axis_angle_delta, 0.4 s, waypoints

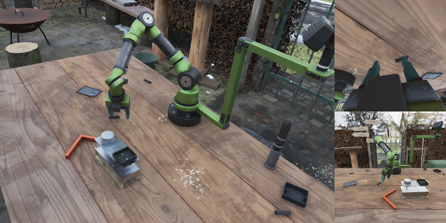R 304 -103 63, -21 -25 -94, 76 -64 0, 63. Camera 760 763 756, -53 -63 -56, -79 60 7

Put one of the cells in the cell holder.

position: -0.2 -6.1 -1.5; rotation: -0.05 -0.01 1.00 8.8
